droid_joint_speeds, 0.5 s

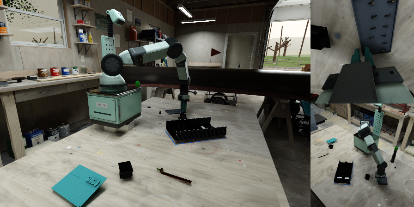R joints -39 70 32 82 -48 42 -132, 288 443 30, 0 0 -100, -68 74 0, 17. Camera 613 -800 418, -40 88 -26, 91 42 1

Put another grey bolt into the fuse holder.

[-0.05, -0.21, 0.06, 0.17, 0.06, 0.05, 0.12, 0.31]
